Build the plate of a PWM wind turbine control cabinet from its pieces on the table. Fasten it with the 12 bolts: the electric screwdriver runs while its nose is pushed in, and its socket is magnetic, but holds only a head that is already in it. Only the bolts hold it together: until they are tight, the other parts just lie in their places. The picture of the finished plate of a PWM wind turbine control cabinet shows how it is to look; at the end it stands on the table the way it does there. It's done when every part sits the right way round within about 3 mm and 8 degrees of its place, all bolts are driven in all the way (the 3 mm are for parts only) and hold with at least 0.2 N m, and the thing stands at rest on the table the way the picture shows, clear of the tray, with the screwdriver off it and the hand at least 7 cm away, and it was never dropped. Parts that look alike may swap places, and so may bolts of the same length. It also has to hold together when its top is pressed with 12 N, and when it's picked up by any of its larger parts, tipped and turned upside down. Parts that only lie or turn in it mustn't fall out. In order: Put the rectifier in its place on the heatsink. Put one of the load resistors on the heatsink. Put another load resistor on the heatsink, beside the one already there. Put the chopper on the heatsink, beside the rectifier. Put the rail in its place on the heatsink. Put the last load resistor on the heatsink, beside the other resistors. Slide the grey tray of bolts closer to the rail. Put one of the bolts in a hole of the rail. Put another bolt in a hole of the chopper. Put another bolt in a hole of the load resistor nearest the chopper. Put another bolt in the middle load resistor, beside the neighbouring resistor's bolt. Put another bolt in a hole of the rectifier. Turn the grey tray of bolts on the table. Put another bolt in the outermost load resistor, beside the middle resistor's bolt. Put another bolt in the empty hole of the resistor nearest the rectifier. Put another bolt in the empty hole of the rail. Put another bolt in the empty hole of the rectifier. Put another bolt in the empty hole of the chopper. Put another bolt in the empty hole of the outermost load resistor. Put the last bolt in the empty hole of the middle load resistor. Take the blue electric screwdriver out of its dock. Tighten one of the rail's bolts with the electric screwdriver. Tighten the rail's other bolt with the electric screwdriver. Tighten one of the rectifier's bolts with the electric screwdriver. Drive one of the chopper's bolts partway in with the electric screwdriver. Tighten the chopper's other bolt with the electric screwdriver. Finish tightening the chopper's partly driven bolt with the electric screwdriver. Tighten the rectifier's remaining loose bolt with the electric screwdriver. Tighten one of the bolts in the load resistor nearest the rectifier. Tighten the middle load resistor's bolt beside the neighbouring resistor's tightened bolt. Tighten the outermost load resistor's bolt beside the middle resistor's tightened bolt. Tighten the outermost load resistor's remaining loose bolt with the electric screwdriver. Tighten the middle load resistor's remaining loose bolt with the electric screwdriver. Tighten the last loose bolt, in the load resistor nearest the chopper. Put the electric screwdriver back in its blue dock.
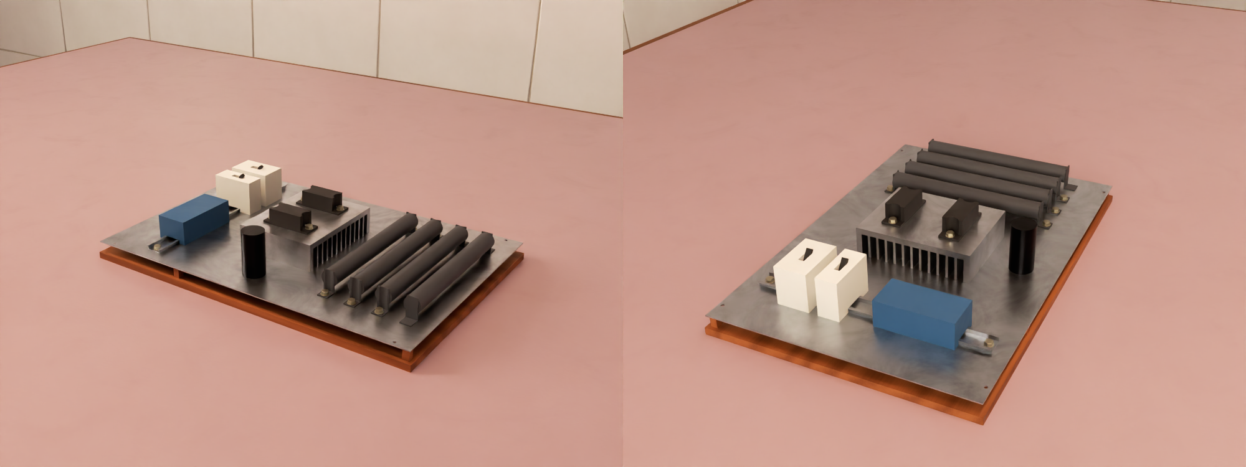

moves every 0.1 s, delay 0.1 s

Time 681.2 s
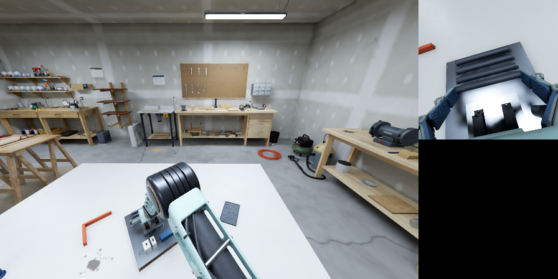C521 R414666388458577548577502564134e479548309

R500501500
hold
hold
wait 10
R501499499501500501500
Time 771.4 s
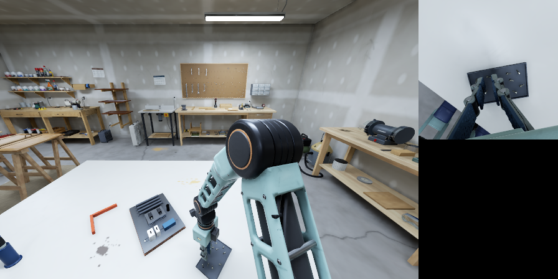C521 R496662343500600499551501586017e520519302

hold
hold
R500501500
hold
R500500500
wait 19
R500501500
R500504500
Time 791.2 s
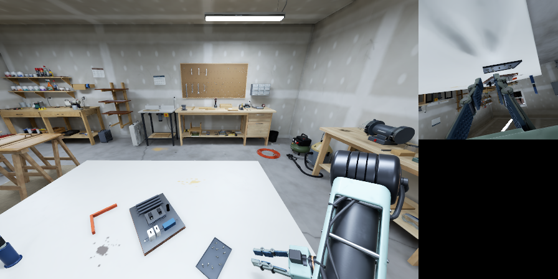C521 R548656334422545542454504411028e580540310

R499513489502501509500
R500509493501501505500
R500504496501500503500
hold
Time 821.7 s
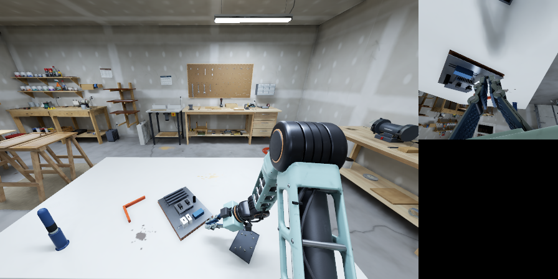C521 R497649365437573527493530405006e538521306

R460499507502491484500
R460499506501491484500
R459500507501490484500
R460501507501490485500
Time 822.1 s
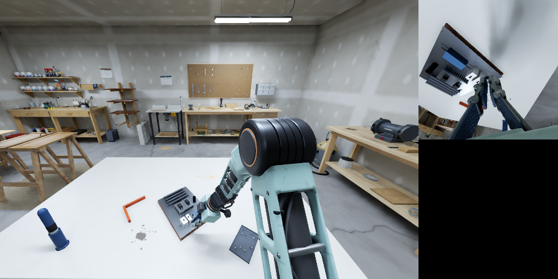C521 R476649368456587521517531406006e518519302

R460501507500490485500
R460501506499490485500
R459501506499490485500
R460501506499490486500
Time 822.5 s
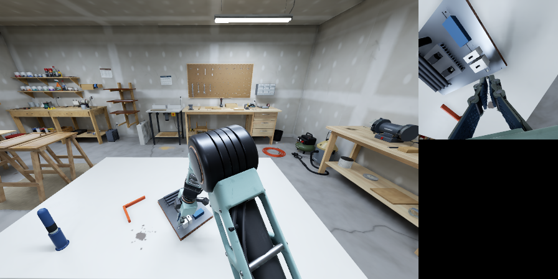C521 R461649371472595515536525410006e501524300

R461503506498489486500
R461505507497489486500
R464508507497490488500
R470508506497492491500
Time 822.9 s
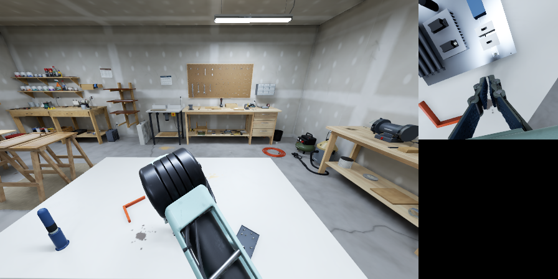C521 R443650373492599509554512417006e482537300

R479508504498494494500
R485507502499496496500
R492504501500498498500
R497501501
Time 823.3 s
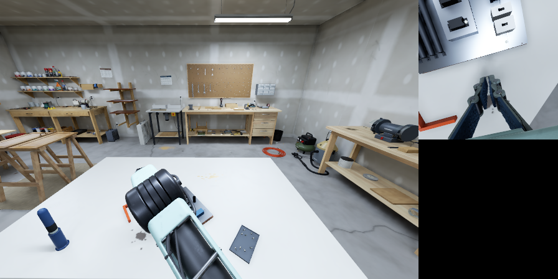C521 R432654375503600505563502423006e472550304

hold
R500500500
hold
B501500500
B508500500
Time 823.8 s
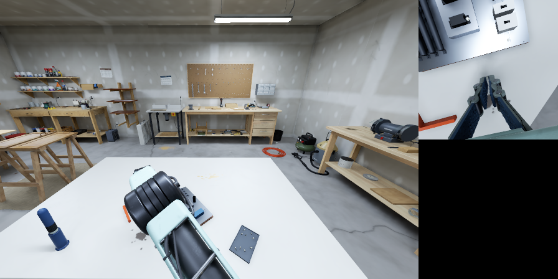C521 R432654375503600506564502423006e472550304

B522500500
R500501501499500500500 B538500500
B549500500
B550500500
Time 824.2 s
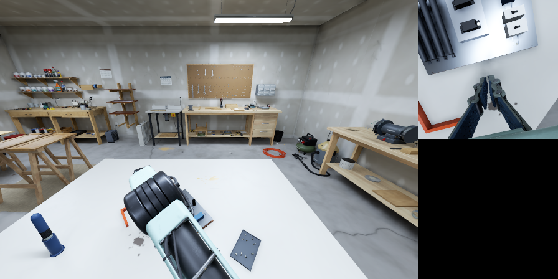C521 R432654375503600506564503423006e472550304

B547500500
B537500499
B521500499
R500499499
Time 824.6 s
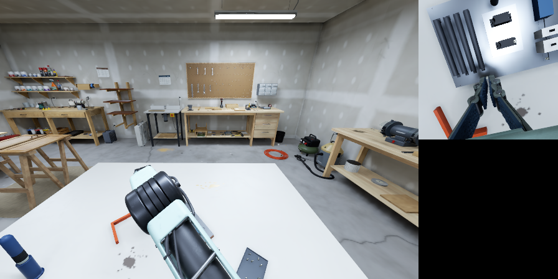C521 R432654375503600505564502423006e472551304

hold
hold
hold
hold
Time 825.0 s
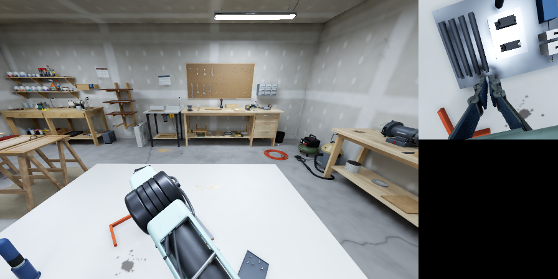C521 R432654375503600505564502423006e472551304

hold
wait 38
R500501500
R500503500
R500506500
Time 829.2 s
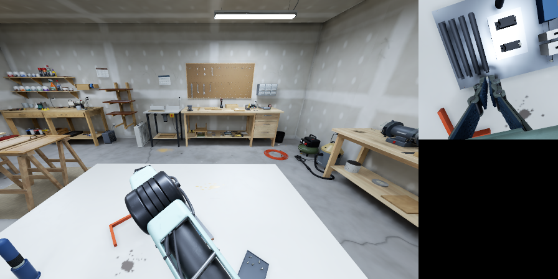C521 R432654375503600505564502423006e472551304

R501509501
R501511501
R501513501500500499500
R501512501
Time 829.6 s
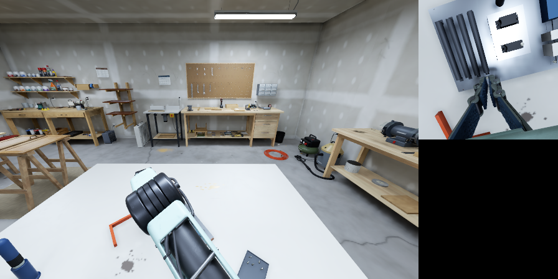C521 R432658375503600505564502423006e471554305

R501509501
R501506500
R500504500
R500502500
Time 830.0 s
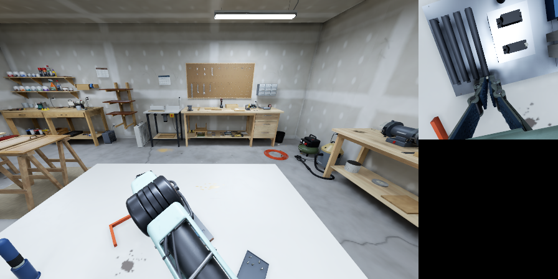C521 R433662376504600505564501423006e471555306

hold
hold
hold
hold
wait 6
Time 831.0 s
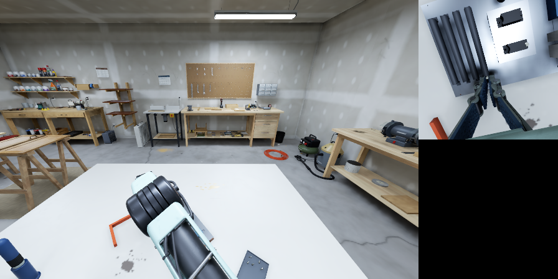C521 R433662376504600505564501423006e471555306

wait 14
R500501500499500500500
hold
R500501500
R500501500
hold
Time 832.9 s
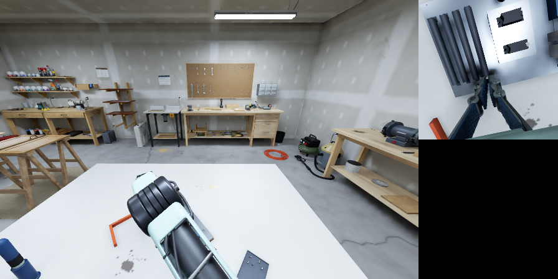C521 R433663376504600504564501423006e471556306

R500501500
R500501500
R500502500
hold
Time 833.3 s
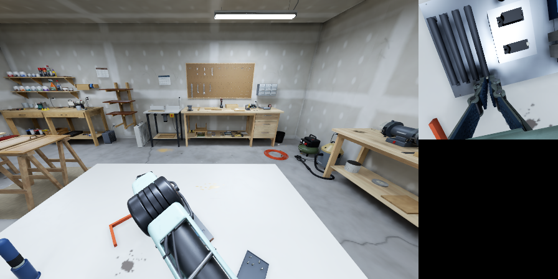C521 R433663376504600504564501423006e471556307

R500501500
R500501500
hold
R500501500
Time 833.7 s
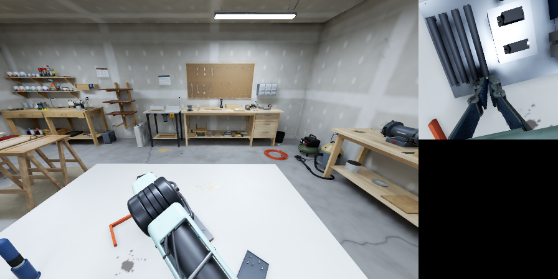C521 R433664376504600504564501423006e471556307

hold
R500502500
hold
R500500500
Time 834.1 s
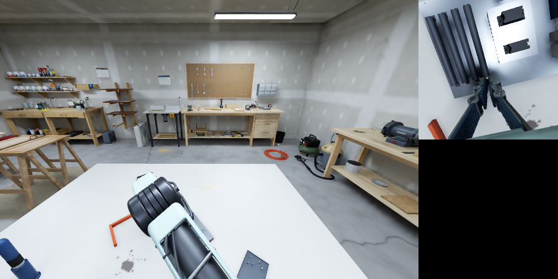C521 R433664376504600504564501423006e471556307

hold
hold
hold
hold
